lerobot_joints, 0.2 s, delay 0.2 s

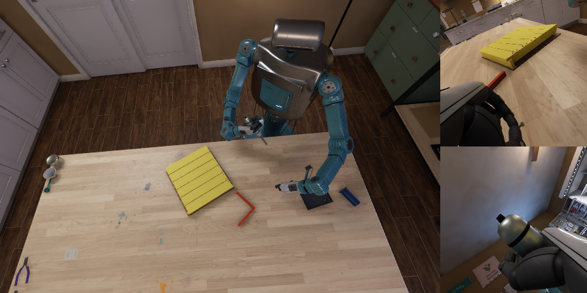R joints 44 0 -35 74 142 -81 -3, 386 56 291, -87 31 37, 46 76 45, 0, tips 35 64 103, 20 38 68, 5 37 67. L joints 44 44 -18 77 81 -80 -28, 541 322 58, -22 -25 -94, -78 62 2, 0, tips 18 -41 106, 19 -53 107, 6 -45 63. Torso joints 237. Base. Camera 955 301 1157, -32 -32 -89, -62 78 -6
{"right_j1.pos": 43.6, "right_j2.pos": 0.5, "right_j3.pos": -35.4, "right_j4.pos": 74.1, "right_j5.pos": 142.4, "right_j6.pos": -80.7, "right_j7.pos": -2.6, "right_grip.pos": 0, "right_thumb_x.pos": 35.1, "right_thumb_y.pos": 63.8, "right_thumb_z.pos": 102.7, "right_index_x.pos": 19.7, "right_index_y.pos": 37.5, "right_index_z.pos": 68.1, "right_middle_x.pos": 5.0, "right_middle_y.pos": 36.9, "right_middle_z.pos": 67.3, "left_j1.pos": 44.0, "left_j2.pos": 43.8, "left_j3.pos": -18.0, "left_j4.pos": 77.2, "left_j5.pos": 81.3, "left_j6.pos": -80.0, "left_j7.pos": -27.6, "left_grip.pos": 0, "left_thumb_x.pos": 18.2, "left_thumb_y.pos": -40.9, "left_thumb_z.pos": 105.8, "left_index_x.pos": 19.4, "left_index_y.pos": -53.4, "left_index_z.pos": 107.4, "left_middle_x.pos": 6.5, "left_middle_y.pos": -45.3, "left_middle_z.pos": 63.0, "t1.pos": 237.3, "forward.pos": 0.0, "left.pos": 0.0, "turn_left.pos": 0.0}

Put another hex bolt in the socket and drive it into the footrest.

{"right_j1.pos": 43.5, "right_j2.pos": -0.1, "right_j3.pos": -35.7, "right_j4.pos": 72.8, "right_j5.pos": 141.9, "right_j6.pos": -81.4, "right_j7.pos": -3.7, "right_grip.pos": 0, "right_thumb_x.pos": 34.7, "right_thumb_y.pos": 64.7, "right_thumb_z.pos": 102.0, "right_index_x.pos": 20.9, "right_index_y.pos": 45.5, "right_index_z.pos": 57.2, "right_middle_x.pos": 5.9, "right_middle_y.pos": 45.9, "right_middle_z.pos": 57.3, "left_j1.pos": 44.1, "left_j2.pos": 39.1, "left_j3.pos": -17.2, "left_j4.pos": 71.7, "left_j5.pos": 93.3, "left_j6.pos": -91.3, "left_j7.pos": -12.6, "left_grip.pos": 0, "left_thumb_x.pos": 18.1, "left_thumb_y.pos": -44.6, "left_thumb_z.pos": 103.5, "left_index_x.pos": 20.0, "left_index_y.pos": -49.5, "left_index_z.pos": 105.0, "left_middle_x.pos": 6.5, "left_middle_y.pos": -45.3, "left_middle_z.pos": 62.8, "t1.pos": 237.4, "forward.pos": 0.0, "left.pos": 0.0, "turn_left.pos": 0.0}
